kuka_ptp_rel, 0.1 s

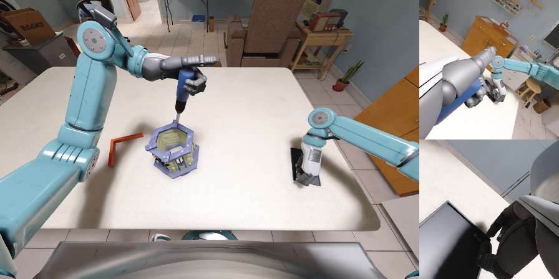R joints 60 58 -68 92 101 -104 -134, 358 -331 11, -6 8 -99, -96 26 8, 2, tips 18 34 107, 18 59 108, 6 43 74. L joints 60 21 -25 101 104 -88 45, 420 25 325, -74 -58 -35, -65 74 16, 0, tips 66 -94 80, 22 -45 79, 5 -43 79. Torso joints 242. Base. Head 0 55. Camera 168 0 524, 57 0 -82, 0 -100 0

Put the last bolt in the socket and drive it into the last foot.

R: PTP_REL {A1 0.02, A2 -0.05, A3 -0.01, A4 -0.02, A5 -0.01, A6 -0.02, A7 0.05}
R: GRIP(1.6)
L: PTP_REL {A1 -0.56, A2 -0.21, A3 1.46, A4 -1.00, A5 2.00, A6 0.45, A7 0.53}
